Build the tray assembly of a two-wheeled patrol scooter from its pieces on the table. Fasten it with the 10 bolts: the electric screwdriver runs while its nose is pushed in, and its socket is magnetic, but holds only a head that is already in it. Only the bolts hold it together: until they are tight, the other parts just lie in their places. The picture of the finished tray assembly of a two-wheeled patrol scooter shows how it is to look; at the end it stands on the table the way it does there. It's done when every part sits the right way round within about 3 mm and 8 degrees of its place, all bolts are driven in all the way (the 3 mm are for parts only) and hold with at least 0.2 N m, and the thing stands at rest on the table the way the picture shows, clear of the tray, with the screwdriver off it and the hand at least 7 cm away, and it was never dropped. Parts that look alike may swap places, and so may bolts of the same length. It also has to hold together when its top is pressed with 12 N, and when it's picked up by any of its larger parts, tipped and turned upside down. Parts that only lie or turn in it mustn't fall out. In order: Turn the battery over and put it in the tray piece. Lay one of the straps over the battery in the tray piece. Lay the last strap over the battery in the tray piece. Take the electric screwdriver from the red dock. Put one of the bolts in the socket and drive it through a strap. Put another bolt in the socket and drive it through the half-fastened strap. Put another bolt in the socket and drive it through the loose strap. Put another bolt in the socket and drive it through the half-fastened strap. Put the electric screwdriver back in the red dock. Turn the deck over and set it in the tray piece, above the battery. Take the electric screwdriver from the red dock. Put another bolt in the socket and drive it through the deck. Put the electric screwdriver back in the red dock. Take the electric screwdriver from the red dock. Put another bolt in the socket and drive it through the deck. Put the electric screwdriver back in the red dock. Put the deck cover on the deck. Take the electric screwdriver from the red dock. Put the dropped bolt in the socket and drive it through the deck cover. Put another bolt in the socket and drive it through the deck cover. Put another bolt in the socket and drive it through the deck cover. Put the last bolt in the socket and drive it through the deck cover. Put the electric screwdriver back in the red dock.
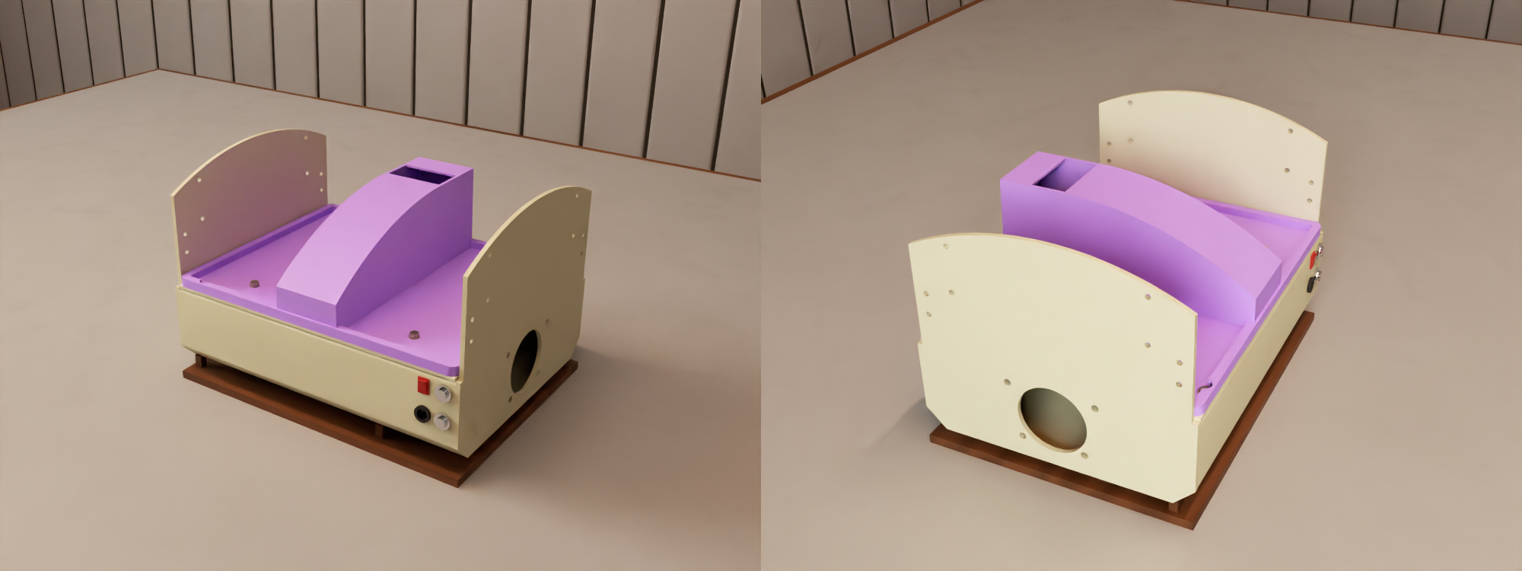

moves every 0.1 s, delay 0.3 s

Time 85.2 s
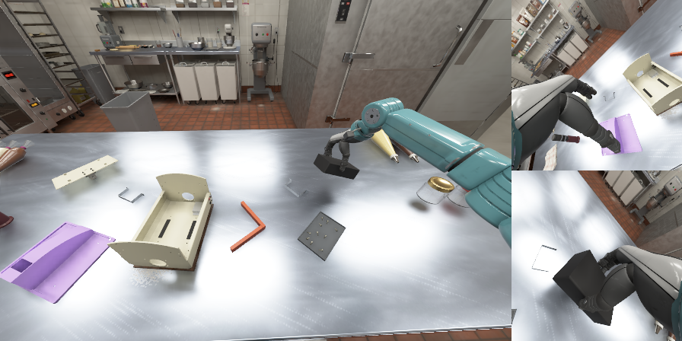C541 R572597373502598482477518596069t515506625i521590626m504590625e601551290 L388539288500600500503500400096t515512623i521394624m504394625e363547228 E498541

R473485483493511512500 L505502503499499497500t500497501i500502501m500501500
R474486482493511513500e506499495 L513506508496498493500t500490503i500506502m500504501
R474487481493511513500 L524511515493496488500t500481504i500512503m500507501
R473486481493511513500t504546489 L534514521491495483500t500502500i500499500m500501500
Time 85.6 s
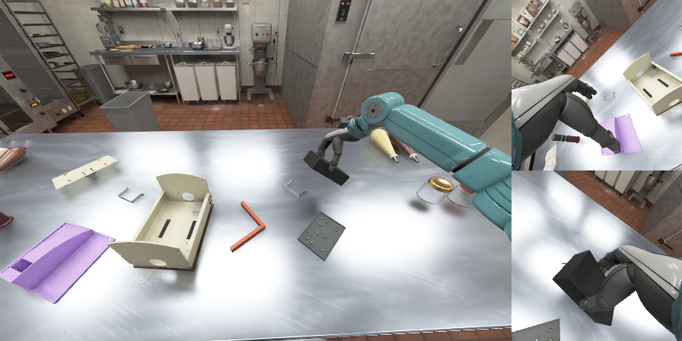C541 R558591365477594474491525596069t514506624i520590626m504591625e603551289 L388539288500600500503500400096t515512623i521394624m504394625e363547228 E498541

R472486481493511513500t505546489 L538517524490494479500m500498499
R472486482494511513500 L539518525490493478500
R473486482493511513500 L540519525489493478500
R474487482493511513500 L541520526489494478500
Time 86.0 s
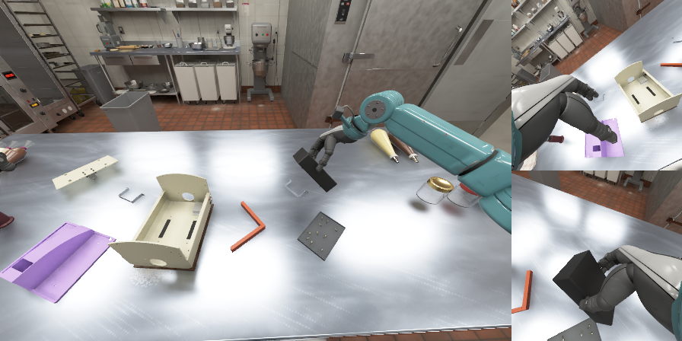C541 R545585357455584471501534594069t513506624i520590626m504591625e605552287 L399543294517598491507489401084t515500626i521402627m504399626e363541228 E498541

R474487482493511513500 L542520525490494478500
R474487482493511513500e504501497 L541518524490493478500e507478519
R473487481493511513500 L541519524490493478500
R473488479493512513500 L542521524490493478500
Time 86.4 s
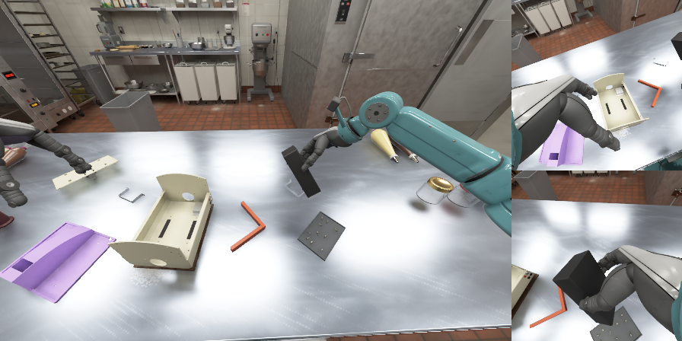C541 R533579349435571472509543590069t513506624i520590626m504591625e607554286 L417551304547585477510469405096t515510624i521397625m504396625e364527231 E498541

R473489479493512513500t506546489 L543522523490493478500
R473489479493511513500 L543520522490493478500
R472489480493511513500 L543520522489493478500
R472488480493511513500 L543519523489492478500e510518538
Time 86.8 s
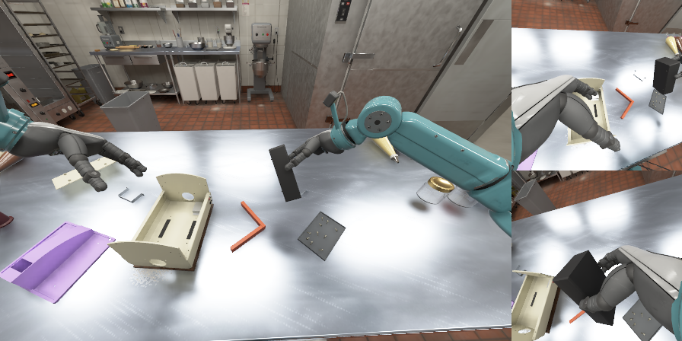C541 R520573341419555479515554583069t513506624i520590626m504591625e609555284 L436558314573562471506452413096t515510623i521397625m504396625e368518241 E498541

R474491482494511513500 L543519523490493479500
R476495484495511513500 L542520522490493479500
R483502487497509511500 L537518519491494482500
R492509493499507508500 L528513514493495487500
